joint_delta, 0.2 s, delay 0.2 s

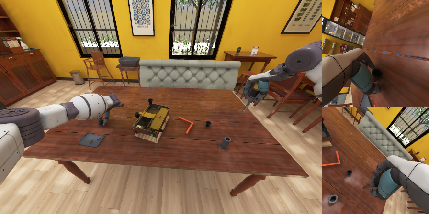R joints 77 70 -33 105 66 -84 18, 708 -495 344, -6 -11 -99, 99 8 -7, 22, tips 22 31 153, 34 74 153, 9 73 154. L joints 101 38 -99 61 48 -91 78, 834 486 23, -41 27 -87, -56 -83 1, 34, tips 21 -21 153, 21 -95 155, 9 -54 93. Torso joints 453. Base. Head 0 38. Camera 217 -1 663, 79 0 -62, 0 -100 0

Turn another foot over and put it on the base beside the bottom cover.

R500500501500501500500485t502520495i497487495m499495498 L499476490465497481474499t500500500i500500500m500500500 B500500500 E499501
